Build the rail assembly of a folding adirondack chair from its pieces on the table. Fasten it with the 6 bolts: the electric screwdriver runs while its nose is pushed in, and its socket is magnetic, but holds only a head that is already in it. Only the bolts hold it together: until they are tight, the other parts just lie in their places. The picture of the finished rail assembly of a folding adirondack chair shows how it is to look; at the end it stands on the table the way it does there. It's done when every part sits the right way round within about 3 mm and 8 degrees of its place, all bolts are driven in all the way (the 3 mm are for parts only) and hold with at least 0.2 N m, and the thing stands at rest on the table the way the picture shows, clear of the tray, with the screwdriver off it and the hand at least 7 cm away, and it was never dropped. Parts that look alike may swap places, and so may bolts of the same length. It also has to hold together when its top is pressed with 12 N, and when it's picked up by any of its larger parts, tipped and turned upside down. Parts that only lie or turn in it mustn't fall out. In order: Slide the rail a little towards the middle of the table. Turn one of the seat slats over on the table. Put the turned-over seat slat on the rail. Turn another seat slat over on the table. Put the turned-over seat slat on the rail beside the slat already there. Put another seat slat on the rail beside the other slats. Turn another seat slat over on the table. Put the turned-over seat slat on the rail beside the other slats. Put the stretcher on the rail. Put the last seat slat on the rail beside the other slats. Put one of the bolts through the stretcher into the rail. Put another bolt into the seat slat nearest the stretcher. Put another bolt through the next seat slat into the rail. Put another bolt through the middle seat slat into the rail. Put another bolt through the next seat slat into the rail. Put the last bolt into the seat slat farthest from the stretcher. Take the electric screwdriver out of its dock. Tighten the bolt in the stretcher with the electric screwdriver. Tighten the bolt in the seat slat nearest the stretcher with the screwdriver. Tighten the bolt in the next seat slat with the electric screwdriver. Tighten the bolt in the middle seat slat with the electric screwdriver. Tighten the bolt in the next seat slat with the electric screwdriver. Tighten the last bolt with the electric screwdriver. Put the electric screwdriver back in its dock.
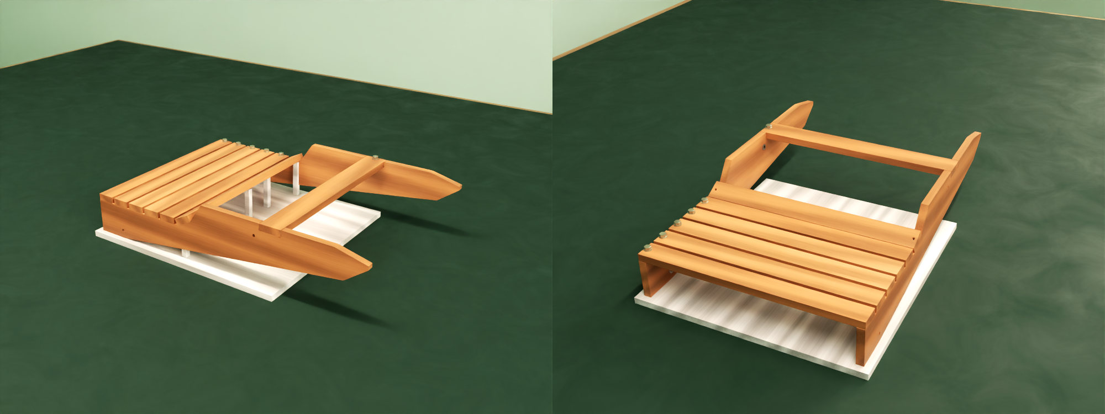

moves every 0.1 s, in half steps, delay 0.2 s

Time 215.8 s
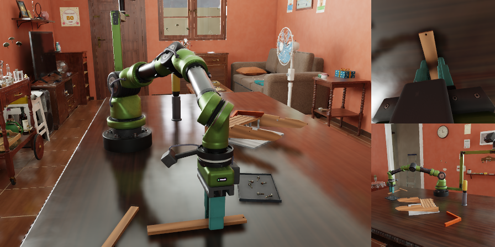C515 R515588404499600500519500402022e497513478

R525456551500494500500
R532462571499490499500
R539468584499488499500
R543474591499488499500
R541478595497488500500e516450583
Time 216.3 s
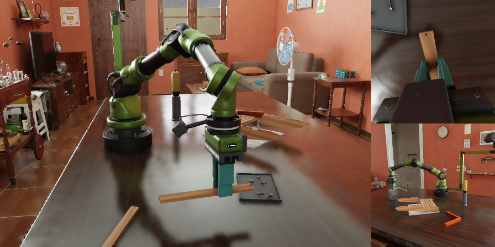C515 R522576419501600498526498403022e502498493

R540480594497488500500
R542480592499488499500
R542480592499488499500
R543482594499488499500
R543486594499488499500e494474568
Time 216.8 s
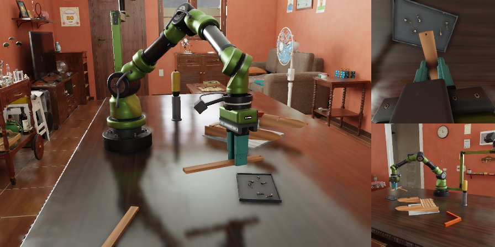C515 R534571445503600495537495407022e503486514

R543488597499488499500
R543488597499488499500
R543486597499488499500
R543486597499488499500
R544484595497488500500e488492555
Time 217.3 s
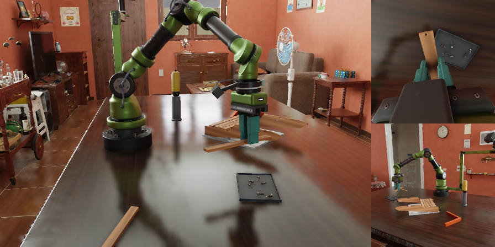C515 R545567471505600494547492412022e500479531

R546486591497488500500
R544488590499488499500
R544488590499488499500
R544488592497486500500
R540490594497486500500e495506545
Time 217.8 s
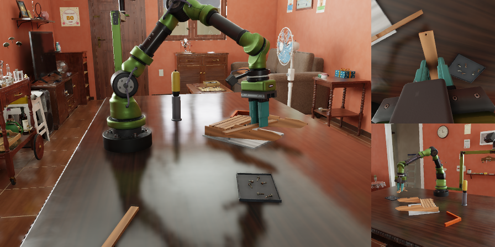C515 R558563496507599492556489418022e496477544

R540492594499488499500
R542494592497488497500
R543494591496488498500
R542498592497488500500
R540502591499488499500
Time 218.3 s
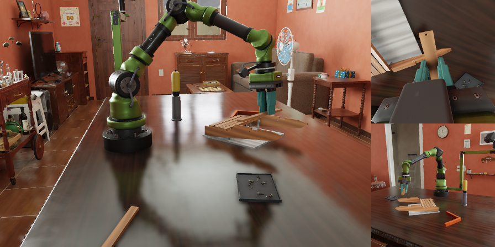C515 R569561521509599489566486426022e496479555

R539504584499490499500
R534512569497492500500e514528533
R525524551497492500500
R516534532
R508538514
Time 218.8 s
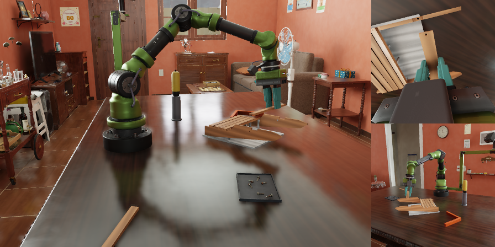C515 R578564542510599488572484433022e499486563

R504534504
R500524500
R499512499
hold
hold
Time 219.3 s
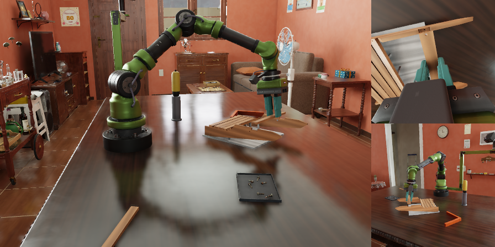C515 R579571543510599488572484433022e501489565

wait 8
R503504500
R504508502
R504510502
R503512500501498501500
R501510501
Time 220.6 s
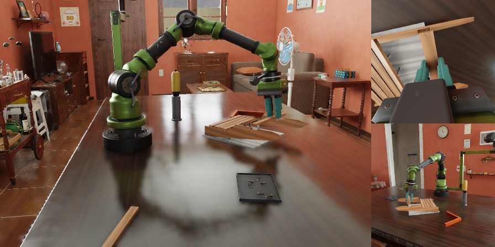C515 R580572544510599488572484433022e502490565

R499506501
R497502503
R497500503
R498500504
R498502504503500503500
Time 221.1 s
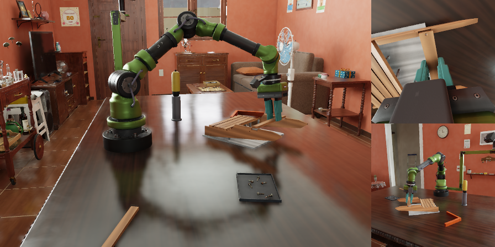C515 R580574544510599489573485433022e503490565

R498502504507500507500
R497502503508500509500
R499504501510500507500
R499506501508500509500
R499506501508500509500
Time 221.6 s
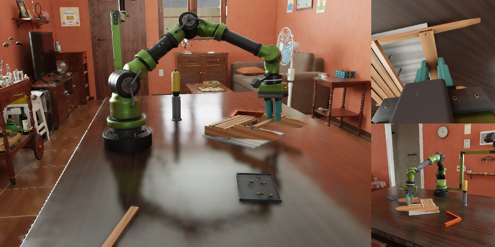C515 R580574544505600493573491433022e505491562

R499508501505500506500
R497506500504500504500
R499504501504500504500
R500504500
hold
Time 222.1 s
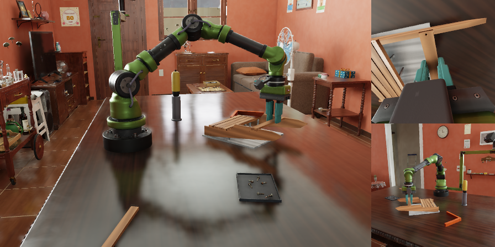C515 R579576545499600499574500432022e508493559

hold
hold
hold
hold
R500502500500500500515
R500502500500500500505
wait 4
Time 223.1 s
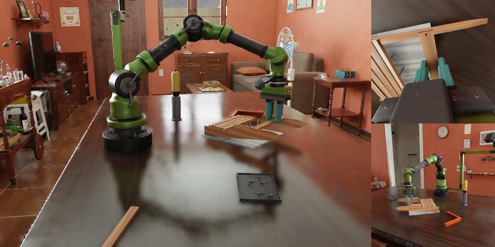C515 R579576545499600500574501432027e508493559

hold
R501496499
R501488499
R500474500
R499462501
R499464501
R499472499e496496504
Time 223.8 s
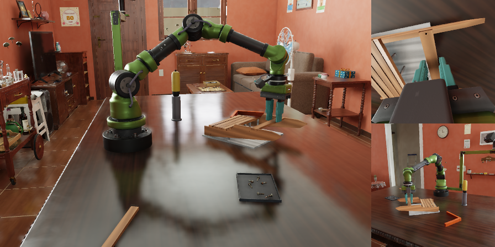C515 R580572545499600500574501432027e507491558

R501484499
hold
hold
hold
hold
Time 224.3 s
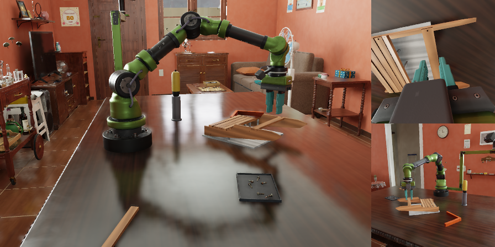C515 R580567545499600500574501432027e506491559

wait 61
R499500499500500500509
R495498494500504500500
R489498488500508500500
R480496475500514500500
R468494462499522501500
R457494450499528501500
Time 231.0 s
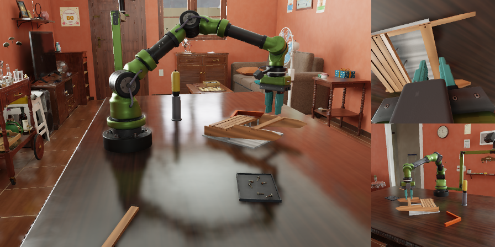C515 R577567541499600500569501428036e505489558

R450492443500532500500
R449492438500536500500
R447492437499536501500
R446494436499536501500
R446496436500536500500
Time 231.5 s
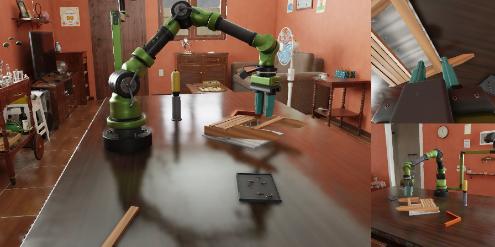C515 R564565526499600500545500410036e498481556

R446498436500536500500e483484491
R446498436499536501500
R447498437499534501500
R447498437499534501500
R449500436499536501500
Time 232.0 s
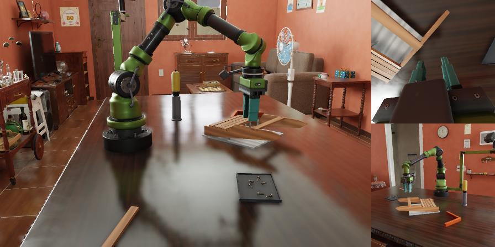C515 R549564509499600500512500401036e493476552

R450500434500536500500
R450500437500536500500
R449500438500534500500e503500486
R446500438499534501500
R446500438499534501500
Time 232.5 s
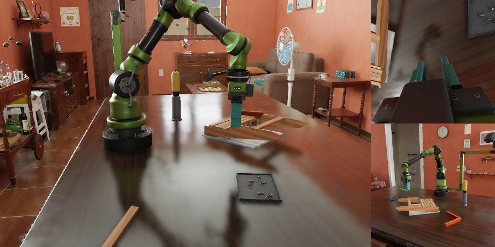C515 R535564491499600500479500402036e492474547

R449500438500536500500
R452500439500536500500
R450500437499536501500
R449500438499536501500
R449502438500534500500
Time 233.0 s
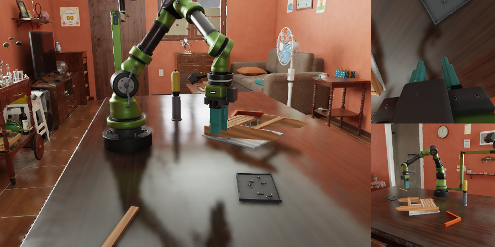C515 R521564474498600500447499415036e495475540

R449504438500534500500e520514463
R449504438500536500500
R449504438499536501500
R447504437499534501500
R447504437499534499500
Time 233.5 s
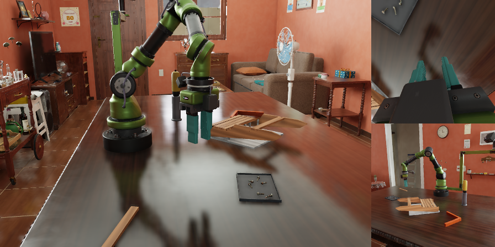C515 R507565458498600501422499437036e499478529

R447504437499536499500
R449506438500536500500e514526444
R447506440499536501500
R446506438499536501500
R446506438500534500500
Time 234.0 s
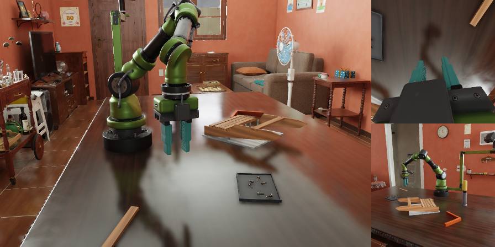C515 R492566441498600501406499467036e502484513

R446508438500534500500
R447510437497536500500
R447514437499536499500
R451514441500532500500e487540439
R458512449500530500500
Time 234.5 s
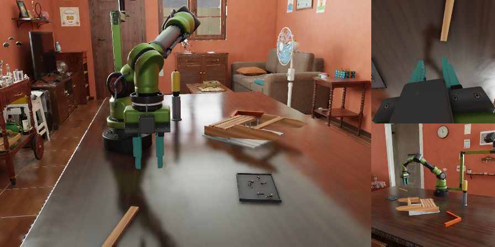C515 R478569424499600501400499500036e499492495

R469508461497522500500
R480506475497514500500
R491502487
R496500496500502500500
hold
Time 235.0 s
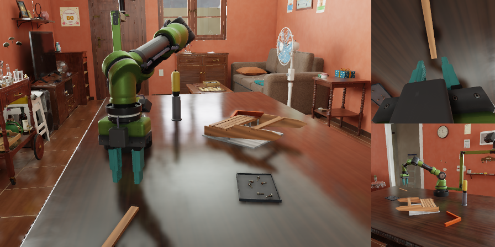C515 R470571415499600501402499518036e496499486

hold
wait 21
R500500497
R499502487496500501500
R494506473491500502500
R489512450484502504500
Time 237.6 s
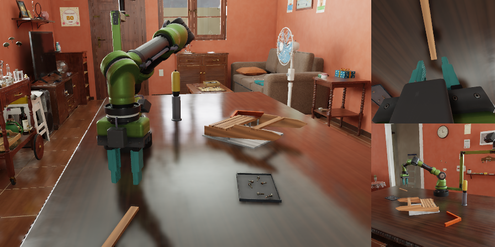C515 R470571413499600500402499518036e496499486

R484518430477502505500
R485520419474502505500e497538473
R484518414472502504500
R482518413470502506500
R482520413470502506500
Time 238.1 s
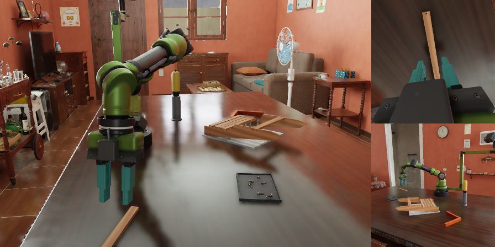C515 R466576395495598480402498519036e495507479

R484520417472502504500
R486518426474502505500e488542475
R488514443481500503500
R493508463486500502500
R497504481
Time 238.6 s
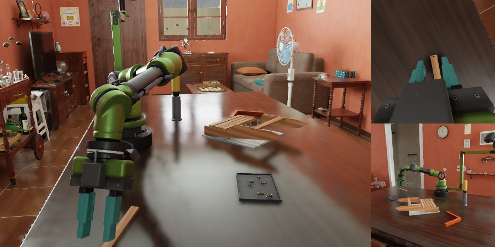C515 R462581375490591459402499521036e491517472

hold
hold
hold
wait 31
R501500504
R502504514
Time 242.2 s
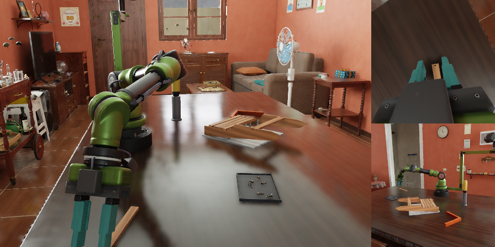C515 R462581373490589456402499521036e491518471

R506510527
R511516547
R510520556
R509524549e533490532
R504528534
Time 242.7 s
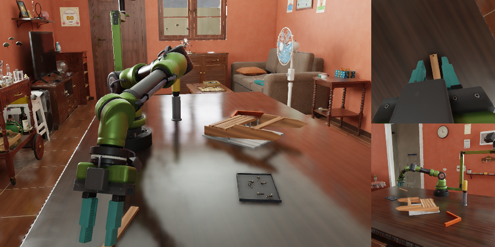C515 R464584382490589456402499521036e497514477

R502528517
R501522504500500500500
R501514499
R500508500
hold
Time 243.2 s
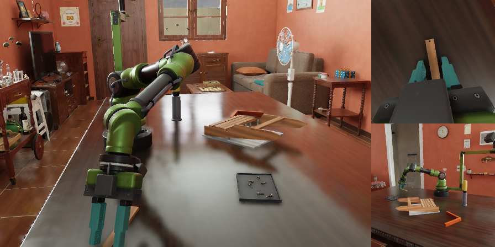C515 R464590386490589456402499521036e500515480

R500502500500500500464
hold
hold
hold
hold
hold
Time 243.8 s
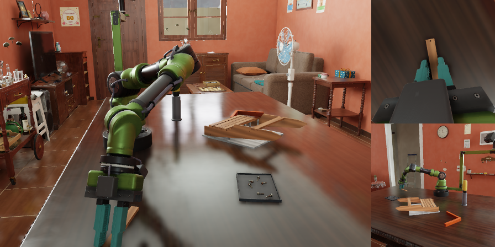C515 R465590386490589455402499521017e500515480

hold
hold
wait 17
R497500500
R497492500
R500480500
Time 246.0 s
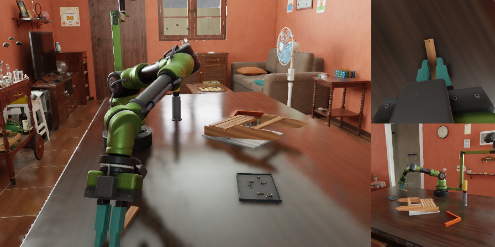C515 R464590386490589455402499521017e500515480

R504466502500498500500
R510456505501496501500
R526452511504492502500
R546454517504488502500e516478529
R567460525506482503500
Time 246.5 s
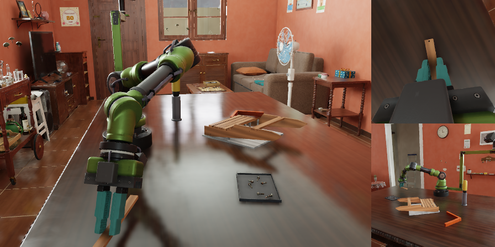C515 R467581388490589456402498518017e500510483

R584466532507476505500
R593470536507474505500
R596472542508474503500e524482546
R594474549508472503500
R591476555507470505500
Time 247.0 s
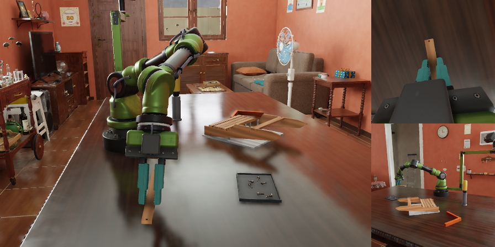C515 R489572397496592460400494496017e507504494

R590478556507470505500
R590480556507472505500
R585484560507472502500e512484549
R579486566507470502500
R578486570504470502500
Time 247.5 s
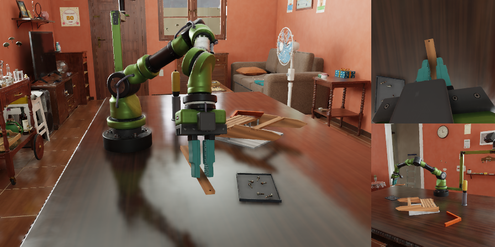C515 R514566412503594466405492469017e511498508

R576486574504470502500
R573488577504470502500e501480554
R570488579504470502500
R569488581504468502500
R567488582506468500500
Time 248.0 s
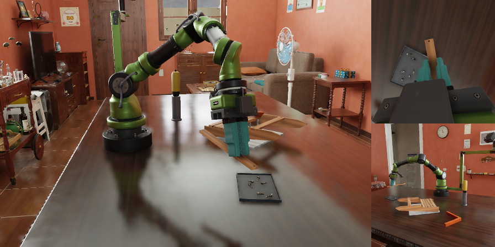C515 R534562432511595471418492443017e511492523

R563490586503468500500e491484552
R557492592501468499500
R553492596501468499500
R550490595501468499500
R547490595501468499500
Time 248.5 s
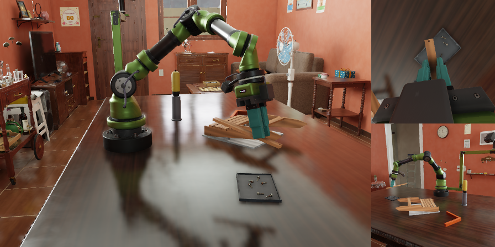C515 R551559456519596478439493421017e507486537

R541492598501468499500e475482547
R536492601500466497500
R530494603499466496500
R523494604497466497500
R521494606497466497500e459480541
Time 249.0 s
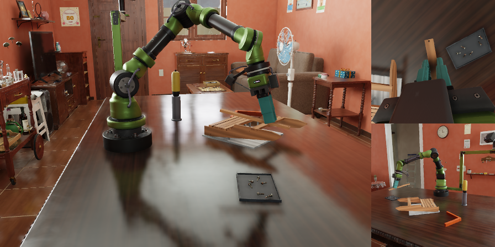C515 R561557484527595484467494406017e499480550

R520496607499466496500
R517498607497466494500
R508498606496466496500e454482529
R498500608495464494500
R493500607496464493500
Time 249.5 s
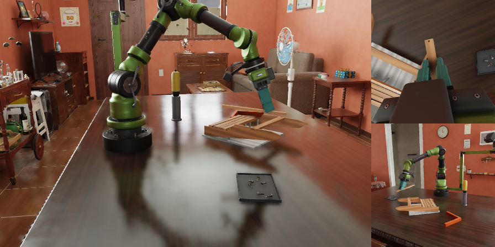C515 R566556513535593491498491400017e487474559

R489500606496466493500e447482516
R489502603493466493500
R486504600492466491500
R478506597492466491500e453476481
R469508594492466491500e455472463
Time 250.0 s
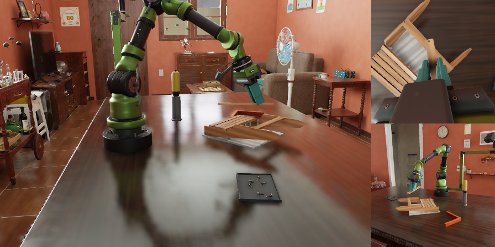C515 R563556541543590499530484406017e472469563

R466508593492466491500e459476462
R462508592491466490500e466482466
R458512587491468490500
R457518583491468490500
R457522575491472490500
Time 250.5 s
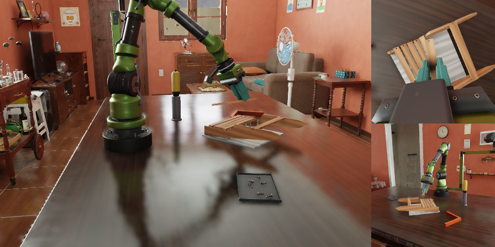C515 R554559566551586506555472421017e462464555

R461526563491476490500
R467534550493480493500
R475540534496486496500
R487540518
R497536506
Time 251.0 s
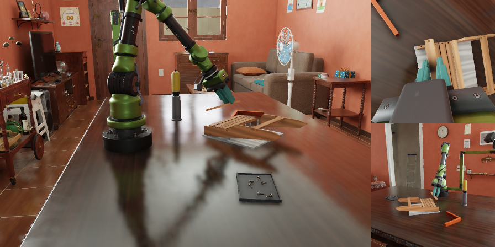C515 R544567582556582511568462437017e461464557

R499526499500500500500
R499516499
hold
hold
hold
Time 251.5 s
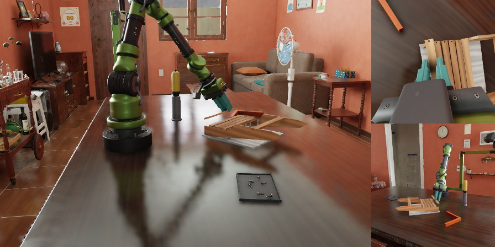C515 R543574583556582512569462438017e463467562

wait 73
R501500499
hold
hold
hold
hold
hold
hold
hold
hold
hold
hold
hold
hold
hold
hold
hold
hold
hold
hold
hold
hold
hold
hold
hold
hold
hold
hold
R500502500
hold
R499502501
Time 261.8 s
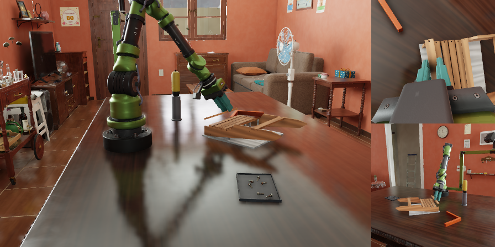C515 R544573583556582512569462438017e464467562

hold
hold
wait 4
R501500499
hold
hold
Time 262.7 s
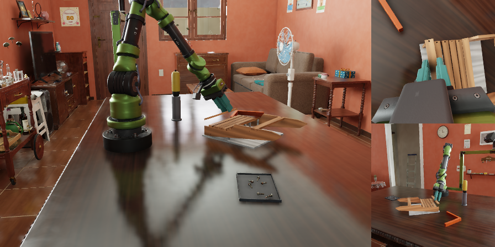C515 R544574583556582512569462438017e464467563

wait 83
R500494500
R500486500
R500476500e494488470
R500468500
R500462500e495484450
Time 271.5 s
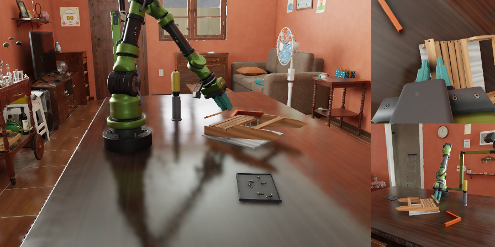C515 R543571583556582512569462438017e463465559

R501464501
R503472500
R501484501
R499492501
hold
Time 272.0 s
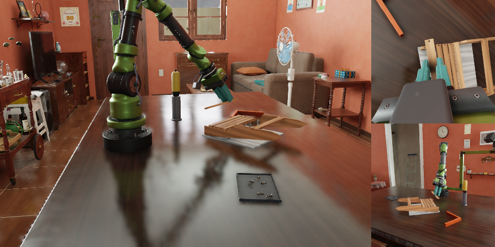C515 R544563583556582512569462438017e461463550

hold
hold
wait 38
R500502500e506500495
R499504499499500501500
R499506496e509500489
